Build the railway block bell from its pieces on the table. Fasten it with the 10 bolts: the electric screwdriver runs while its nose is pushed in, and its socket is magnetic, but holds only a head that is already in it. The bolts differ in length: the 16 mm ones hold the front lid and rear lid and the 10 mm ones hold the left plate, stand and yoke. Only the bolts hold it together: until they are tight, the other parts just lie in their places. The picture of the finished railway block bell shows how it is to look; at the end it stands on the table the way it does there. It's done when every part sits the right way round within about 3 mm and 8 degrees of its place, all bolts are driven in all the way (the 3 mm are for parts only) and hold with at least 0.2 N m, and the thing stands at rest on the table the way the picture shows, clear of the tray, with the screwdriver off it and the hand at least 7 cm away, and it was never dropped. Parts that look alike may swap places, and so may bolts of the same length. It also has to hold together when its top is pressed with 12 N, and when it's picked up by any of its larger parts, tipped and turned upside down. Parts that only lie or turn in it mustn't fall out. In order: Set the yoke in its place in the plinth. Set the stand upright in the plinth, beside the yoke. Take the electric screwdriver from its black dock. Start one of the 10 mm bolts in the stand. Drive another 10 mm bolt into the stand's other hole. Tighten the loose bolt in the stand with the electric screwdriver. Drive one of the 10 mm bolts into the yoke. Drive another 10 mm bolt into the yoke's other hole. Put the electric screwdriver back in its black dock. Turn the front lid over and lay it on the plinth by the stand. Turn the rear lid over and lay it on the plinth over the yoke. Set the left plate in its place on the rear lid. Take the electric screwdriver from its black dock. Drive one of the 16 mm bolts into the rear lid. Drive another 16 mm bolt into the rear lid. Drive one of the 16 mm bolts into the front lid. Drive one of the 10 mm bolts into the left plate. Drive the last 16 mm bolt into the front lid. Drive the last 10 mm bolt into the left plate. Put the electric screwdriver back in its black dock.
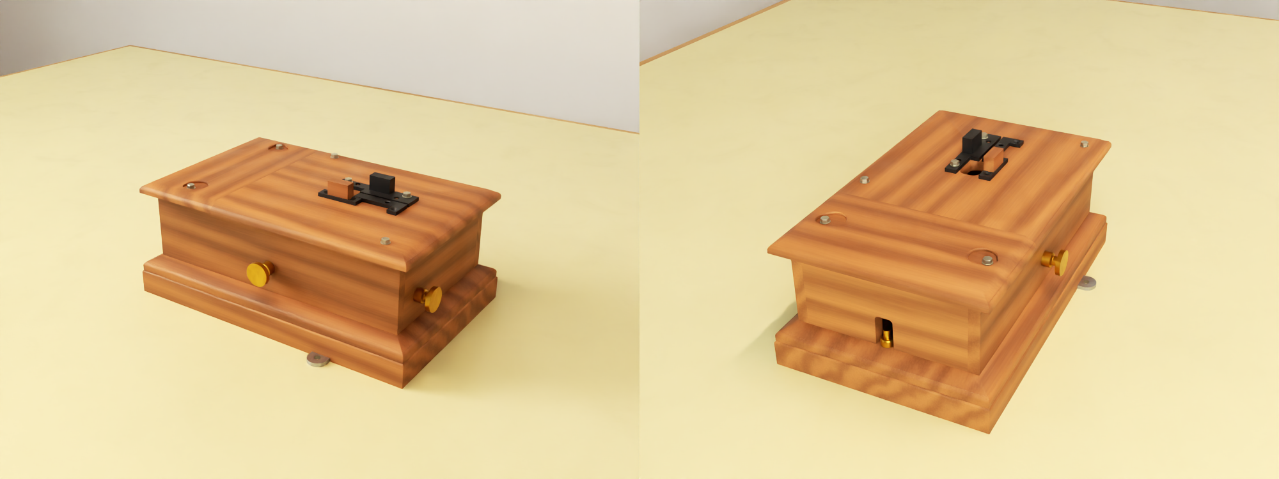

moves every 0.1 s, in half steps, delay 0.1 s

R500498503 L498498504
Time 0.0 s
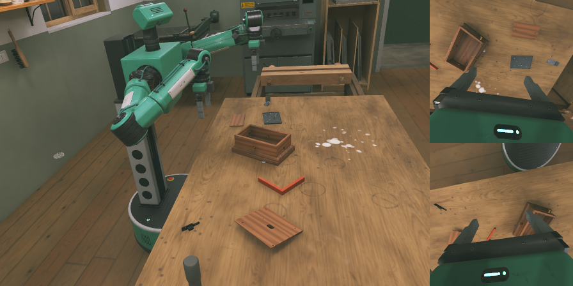C529 R474637555500600500521500598110e411622501 L536620637501600500521500598110e526597723

hold
R497498502
R497498502 L498498501
hold
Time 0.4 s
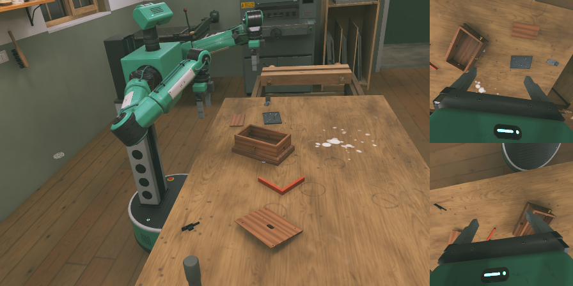C529 R474637555500600500521500598110e411622501 L536620637500600500521500598110e526597724

hold
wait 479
R500490503e503494500 L498490504
R500476503e503480500 L498478504
R498464504e503466500 L497464502
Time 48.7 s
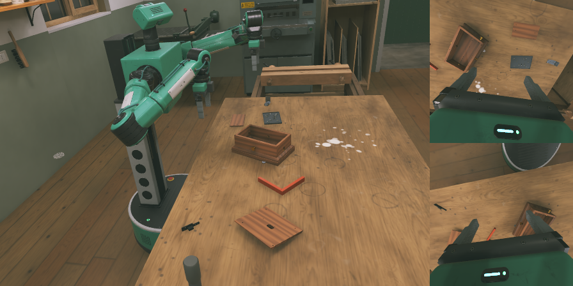C529 R474637555500600500521500598110e411622501 L536619636500600500521500598110e526596723

R497454502e502456499 L497454502e499462496
R497442502e503446500 L500442503e499450496
R498432501e503436500 L500434503e500438497
R498428504e503432500 L497430502e502432499
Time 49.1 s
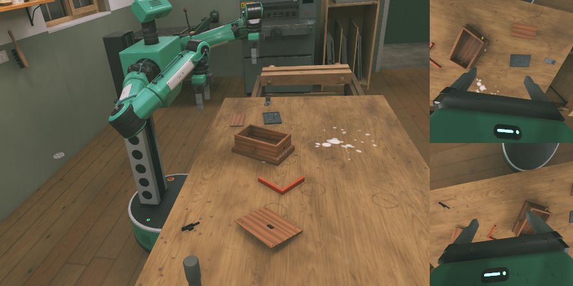C529 R474627555500600500521500598110e411613501 L536610636500600500521500598110e526587723

R498428504e501430502 L497428502e503428498
R500428503e501430502 L498428504e506430498
R498432501e501434502 L500434503e509434499
R498440501e501442502 L498440501e509440499
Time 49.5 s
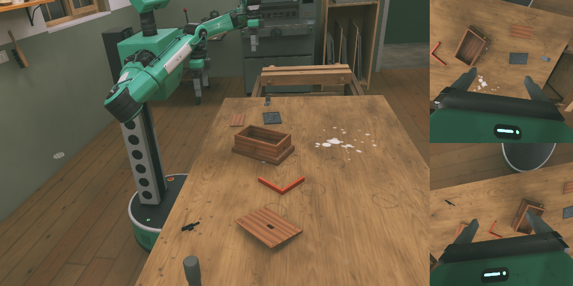C529 R474613555500600500521500598110e411598501 L536595637501600500521500598110e525573723

R498450504e501452502 L497450502e512450499
R498462504e503464500 L498462504e513462501
R498474504 L500474503e513476501
Re503490500
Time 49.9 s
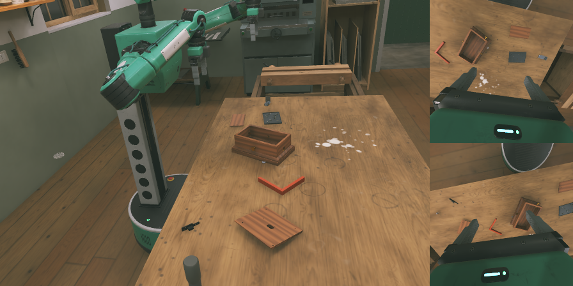C529 R474602555500600500521500598110e411587501 L536585636501600500521500598110e525562723

R498494501 L497496502e509498499
Re508510501
Le506494501
Re508512501 L498500504
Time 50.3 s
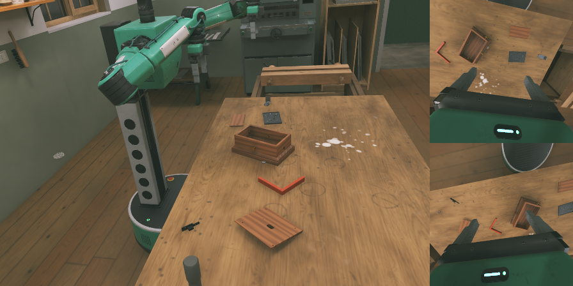C529 R474601555500600500521500598110e410585501 L536583636501600500521500598110e526561723

hold
hold
hold
R498498504
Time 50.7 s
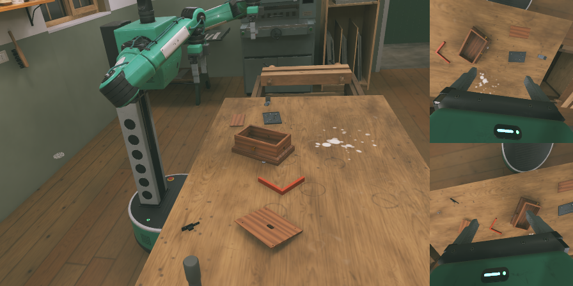C529 R474601555500600500521500598110e411586501 L536583636500600500521500598110e526561723

R498498504
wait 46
L497502507500498500500
L500510514500496500500e499498513
L504524527500490500495e496490532
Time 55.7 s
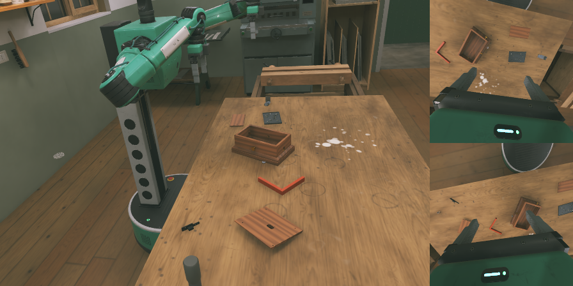C529 R474601555500600500521500598110e411586501 L536584637500600500520500598110e526561723

L510538542500484500500e492482552
L513552554499478498495e488476567
L517562566499472498500e487484575
L516572572500468500495
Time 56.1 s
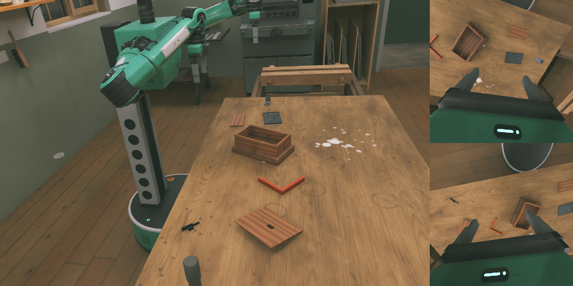C529 R474601555500600500521500598110e411586501 L538591644501600500510499600100e524558734

L516578572500468500500
L516582572500470500494
L514578573500468500500
L515578575500468500495e487536565
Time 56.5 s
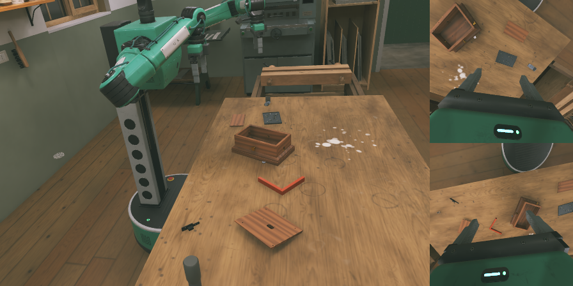C529 R474601555500600500521500598110e411586501 L542608658501600500487500599089e523563749

L517576576500468500500
L515576577500468500495
L511578575500468500500
L510576574500468500494
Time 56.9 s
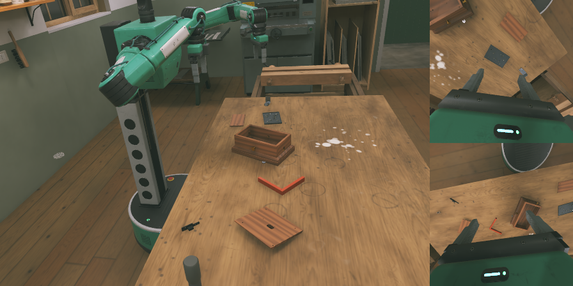C529 R474601555500600500521500598110e411586501 L545624673501600501464500593079e519571763

L511578575500468500500
L516578572500468500495
L519580569500468500500
L521580568500468500495e476530539
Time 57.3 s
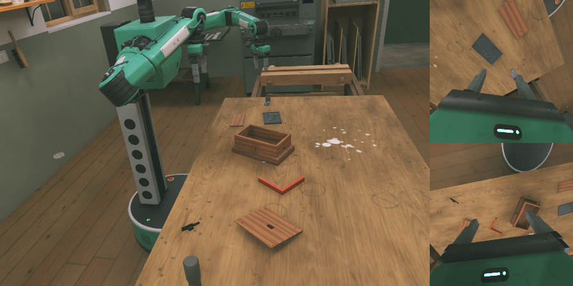C529 R474601555500600500521500598110e411586501 L548641688500600501444500583068e514579775

L521578568500468497500
L519580572500468497495
L518580575500468500500
L518578575500468500494
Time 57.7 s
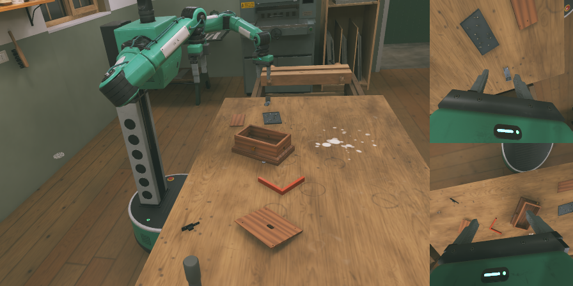C529 R474601555500600500521500598110e411586501 L553658702501600501426500568058e508586783

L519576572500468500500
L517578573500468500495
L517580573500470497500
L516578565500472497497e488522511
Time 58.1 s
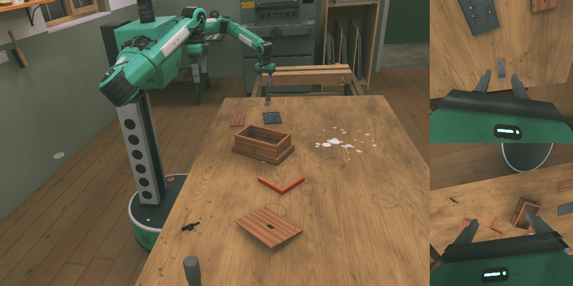C529 R474601555500600500521500598110e411586501 L557675718500600501413499549047e503592789

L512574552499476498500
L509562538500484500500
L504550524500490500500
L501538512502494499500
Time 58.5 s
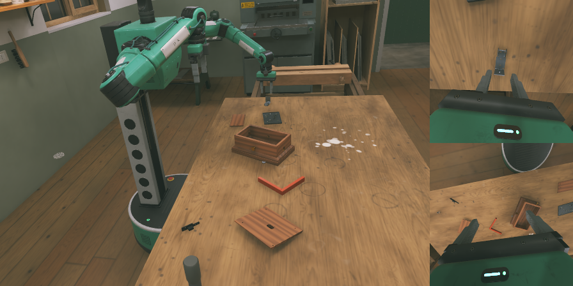C529 R474601556500600500521500598110e411586501 L560690729500600501406500533044e501597791

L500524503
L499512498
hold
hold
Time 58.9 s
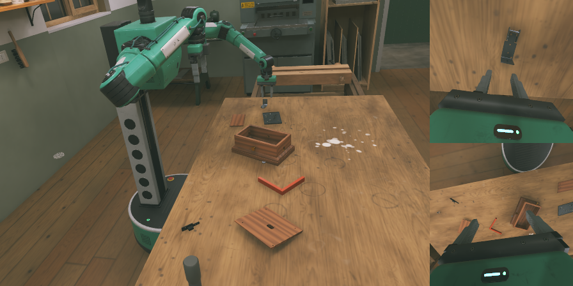C529 R474601556500600500521500598110e411586501 L561696730500600501405500531044e502600789

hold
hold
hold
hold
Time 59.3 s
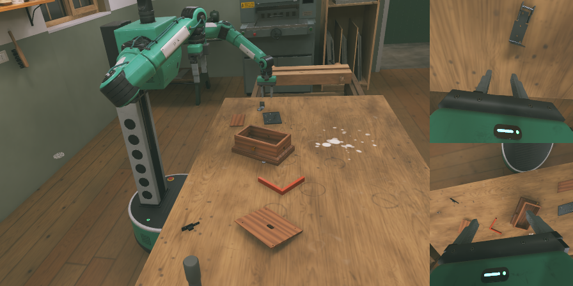C529 R474601556500600500521500598110e411586501 L561696730501600501405500531044e502600789

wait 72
L496496498
L491492491
L484486477500502500500
L474482462499504498500
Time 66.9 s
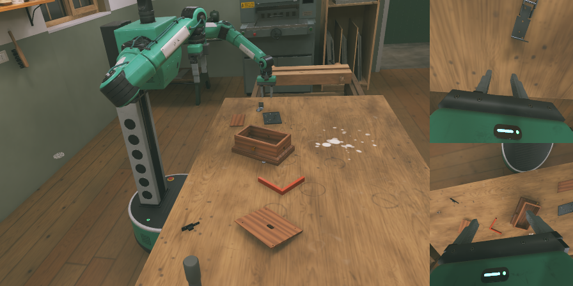C529 R474601556500600500521500598110e411586501 L560696730501600501405500531044e502600789

L466478448497506500500
L458476439498508501500
L458484439
L462498446500506500500e518500477
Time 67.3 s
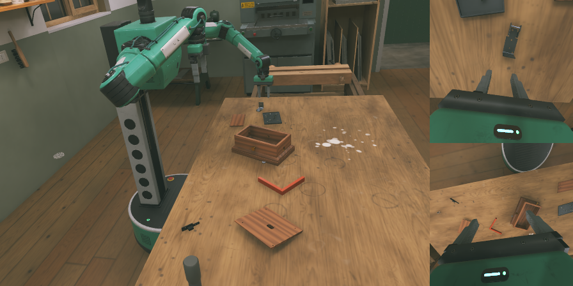C529 R474601556500600500521500598110e411586501 L553692720501600500406501535044e503599788

L473512461
L482520474
L490522490500502500500
L496516498
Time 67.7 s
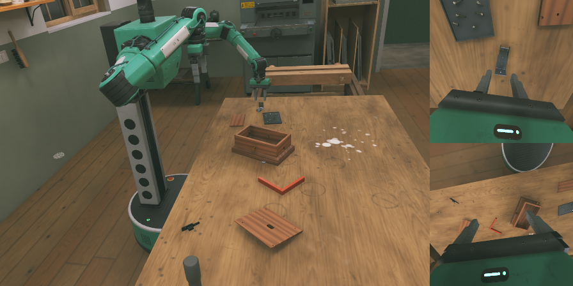C529 R474601555500600500521500598110e411586501 L548694711501600500407500537044e505600785

L498510501500500500500
hold
hold
hold
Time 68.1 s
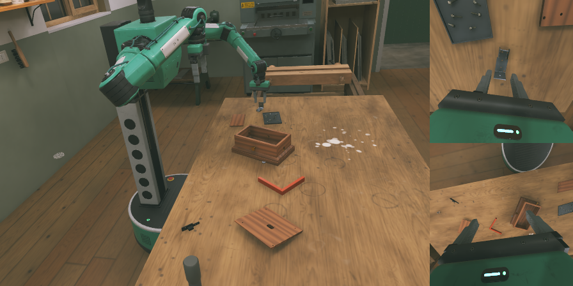C529 R474601555500600500521500598110e411586501 L547696710501600501407500538044e506601784

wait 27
L498502501
L501506502
L501512502
L501516502500498500500
L501518502
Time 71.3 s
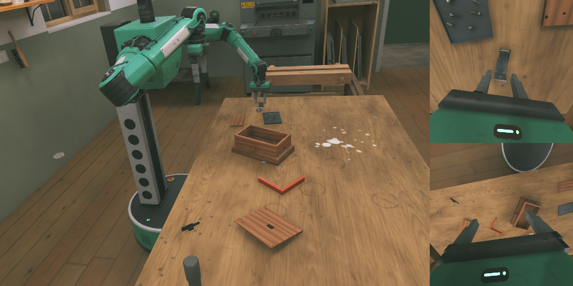C529 R474601555500600500521500598110e411586501 L548698710501600501407500538044e506602783

L501518502
L500514503
L498508501
L498504501
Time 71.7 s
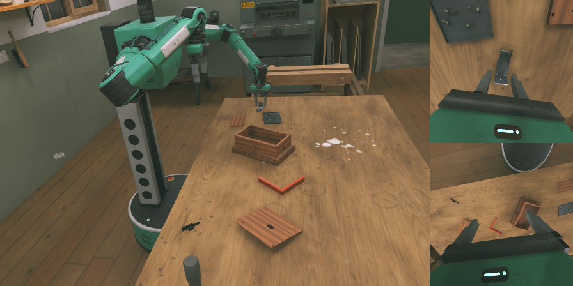C529 R474601555500600500521500598110e411586501 L548702711500600501407500537044e506604782

hold
hold
L498498501500500500460
L498498501500500500460
L498498501500500500460
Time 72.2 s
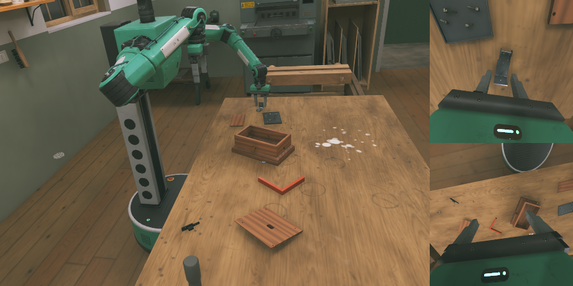C529 R474601555500600500521500598110e411586501 L548702711500600501407500537044e506604782

L498498501500500500471
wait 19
L498496501
L498492501
L500484500
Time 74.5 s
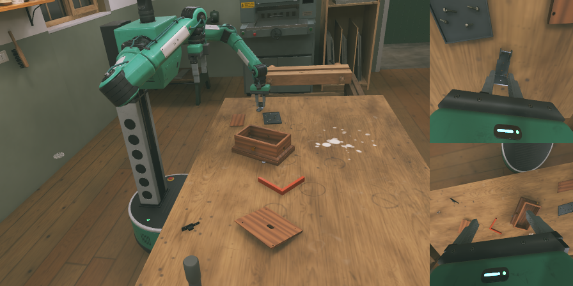C529 R474601555500600500521500598110e411586501 L548702711500600501407500537029e506604782

L499474498
L497460500
L498444501
L498428501
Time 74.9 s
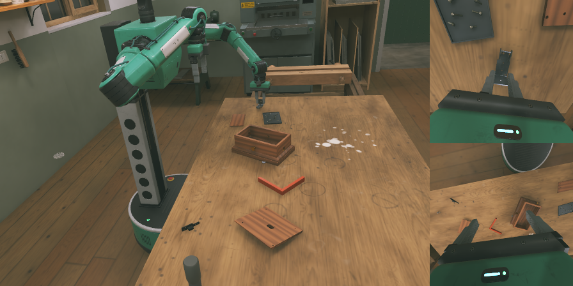C529 R474601555500600500521500598110e411586501 L548696710500600501407500537029e506602783

L497418500
L499410498e496460512
L500406500
L498412501
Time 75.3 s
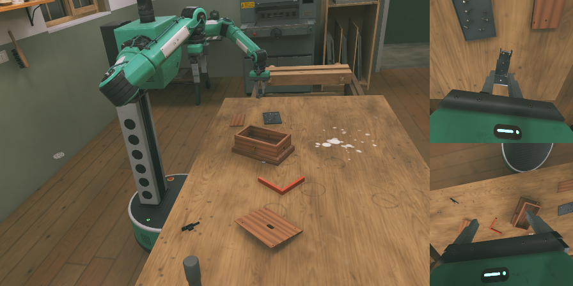C529 R474601555500600500521500598110e411586501 L548681710501600501407500537029e504595787

L498426504
L498444501
L500462500
L498478501
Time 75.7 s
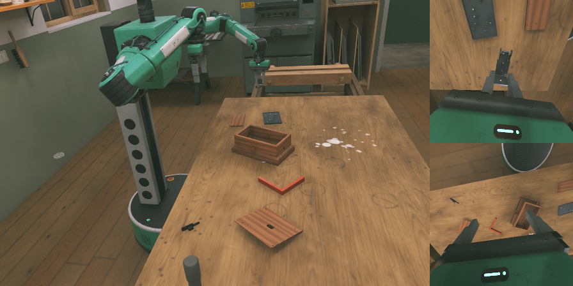C529 R474601555500600500521500598110e411586501 L548665710500600501407500537029e503589789

hold
L498496501
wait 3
B500498500
B500491500
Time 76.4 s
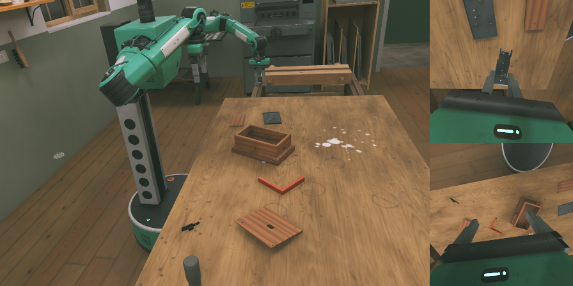C529 R474601555500600500521500598110e411586501 L548663710500600501407500537029e503588789

B500481500
B500470500
B500461500
B500452500
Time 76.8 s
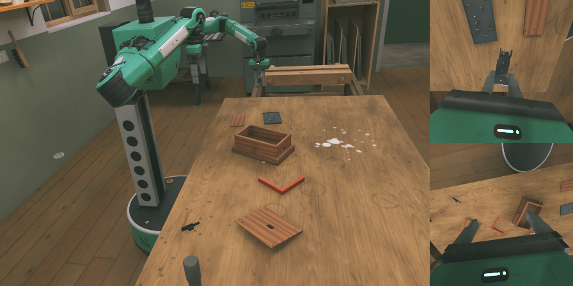C529 R473600550500600500521500598110e409586494 L547663705500600500407500537029e501588783

B500445499
B500438499
B500434500
B500431500
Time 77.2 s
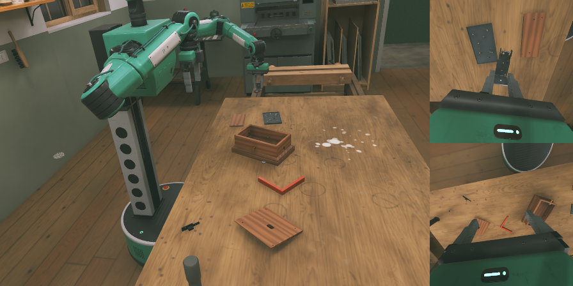C529 R468601527500600500521500598110e404586472 L542663682500600501407500537029e497588761

B500428499
B500428499
B500429500
B500433500
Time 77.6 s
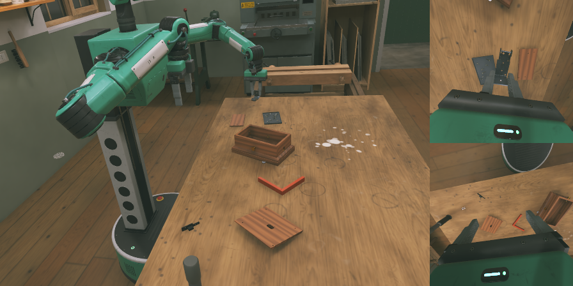C529 R462601498500600500521500598110e398586443 L536663653500600501407500537029e491588732

B500437499
B500444499
B500451500
B500458500
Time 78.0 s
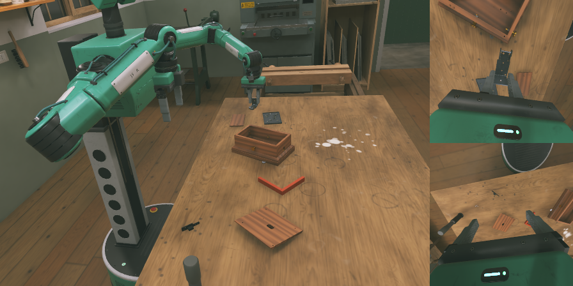C529 R456601471500600501521499598110e392586418 L531663626500600501407500537029e486588706

B500468500
B500478500
B500489500
hold
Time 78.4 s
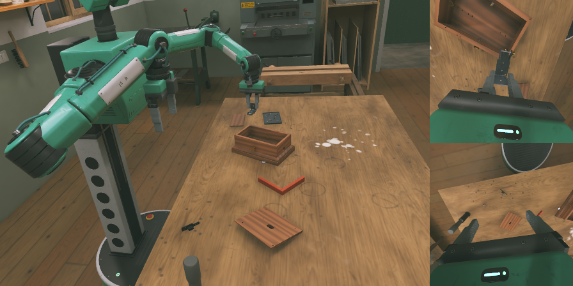C529 R453601458500600501521499598110e390586404 L528663613500600501407500537029e483588692

hold
hold
hold
hold
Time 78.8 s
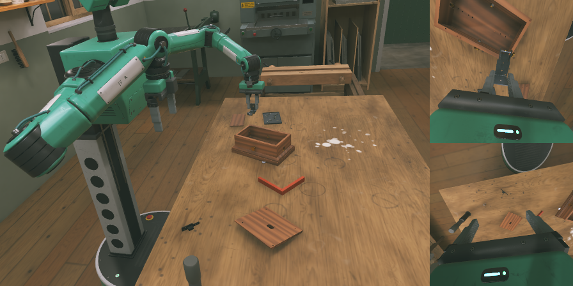C529 R453601458500600500521500598110e389586403 L528663613500600501407500537029e483588692

hold
hold
hold
hold
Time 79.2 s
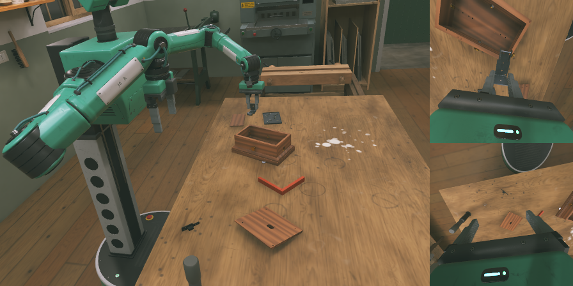C529 R453601457500600500521500598110e389586403 L528663612500600501407500537029e483588691

hold
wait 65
L497498500500498500500
L496500498500494500500
L494502495500486500500
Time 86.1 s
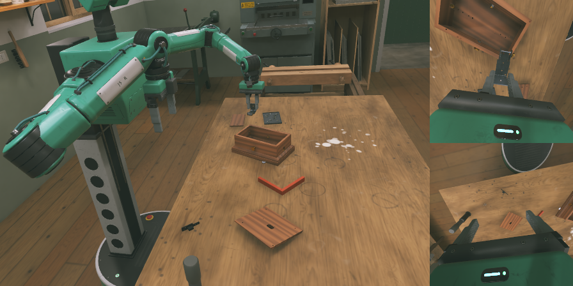C529 R453601458500600500521500598110e389586403 L528663612500600501407500537029e483588691

L492506489500472500500
L487508482500458500500
L486512476500446500500
L484516470500438500500
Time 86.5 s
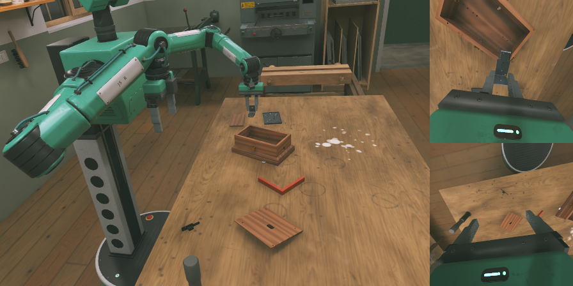C529 R453601458500600500521500598110e389586403 L526664610500600501402500518029e484590690

L484518467500434500500
L483516465499434498500
L482514467499434498500e516510477
L479516466500434500500
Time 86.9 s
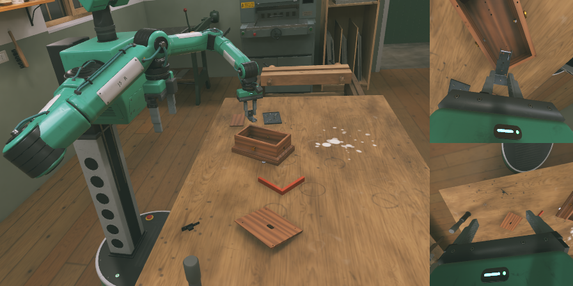C529 R453601458500600500521500598110e389586403 L524668603500600501404500473029e487593686

L481520469500438500500
L482528474500444500500
L485538479500456500500
L488548486500468500500
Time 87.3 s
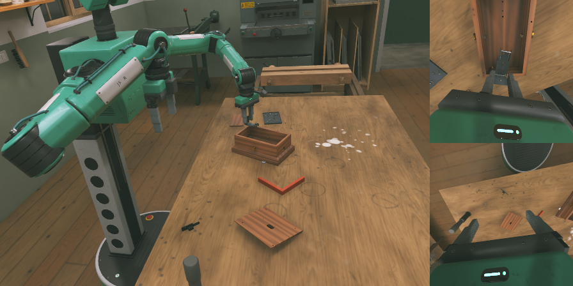C529 R453601458500600500521500598110e389585403 L520673597499600501425500434029e489596682

L493554493499482498500e507524485
L497556500499492498500
L500546503
L497534502
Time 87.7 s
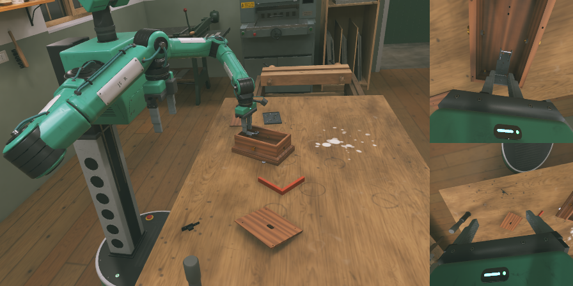C529 R453601458500600500521500598110e390586403 L518684594500600500437500423029e490601679

L497524502
L497514502
L498504501
hold
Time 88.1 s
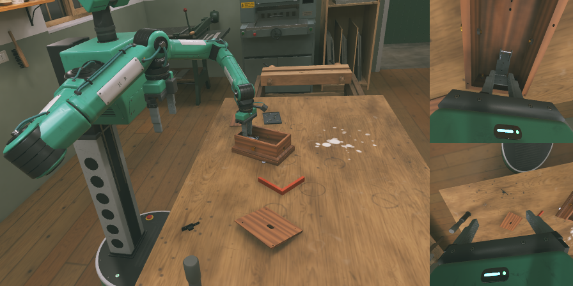C529 R453601458500600500521500598110e390586403 L518690595500600500437500423029e490604678

hold
hold
hold
L498498501500498500500
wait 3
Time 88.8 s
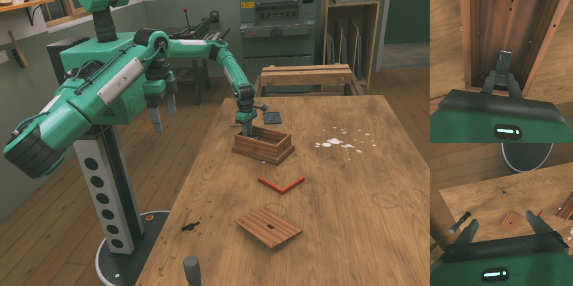C529 R453601458500600500521500598110e390586403 L518690595500600500437500422029e490604678

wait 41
L500500503
L500502503
L501506504
L502508506
L502510506
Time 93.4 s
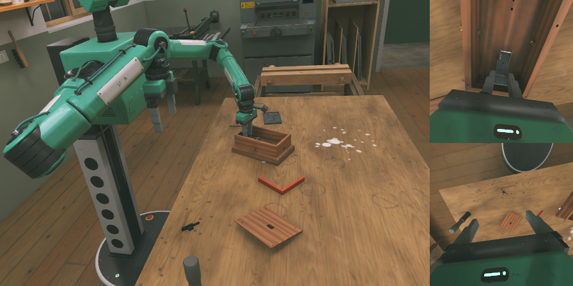C529 R453601458500600500521500598110e390586403 L519691595500600500437500422029e490605678

L501508504499502498500
L500508503
L498506501
L500504500
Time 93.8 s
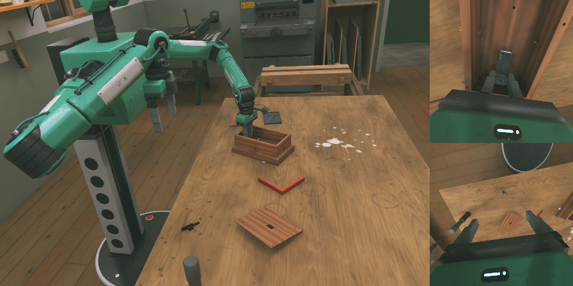C529 R453601458500600500521500598110e390586403 L519693596500600500437500423029e490605678

L500502500
hold
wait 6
L498500501
L498502501
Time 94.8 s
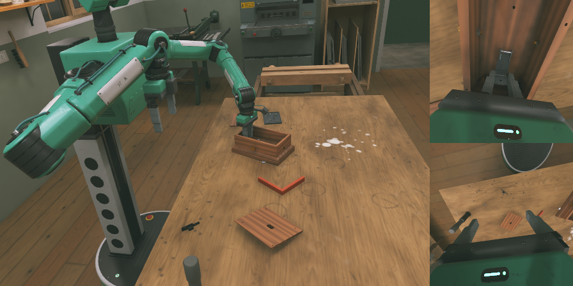C529 R453601458500600500521500598110e390586403 L519694595500600500437500423029e490606678

L498504501
L498504501
hold
L498502501
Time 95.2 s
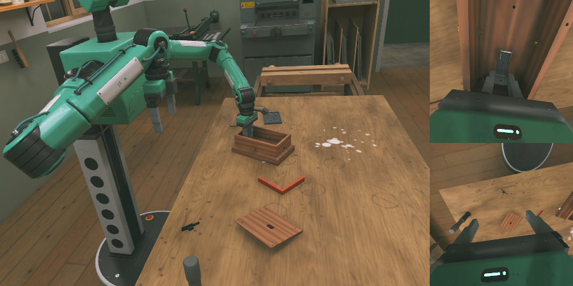C529 R453601458500600500521500598110e390586403 L519694595500600500437500423029e490606678

L497502502
hold
L496502501
L497502500
L499502498
